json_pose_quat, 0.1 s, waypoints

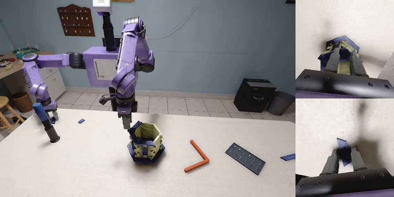R 373 -326 12, 0 0 -100, 46 -89 0, 33. L 540 196 176, 0 0 -100, -100 -1 0, 30. Base. Camera 993 315 620, -83 -6 -56, -7 100 1
{"right": {"position": [0.373, -0.326, 0.012], "rotation": [0.001, -0.972, -0.235, 0.001], "gripper": 0.033}, "left": {"position": [0.540, 0.196, 0.176], "rotation": [0.002, -0.711, 0.703, 0.001], "gripper": 0.030}, "base": [0.000, 0.000, 0.000]}

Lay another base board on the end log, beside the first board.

{"right": {"rotation": [0.004, -0.972, -0.234, -0.003], "gripper": 0.000}, "left": {"rotation": [0.001, -0.708, 0.707, 0.001]}}
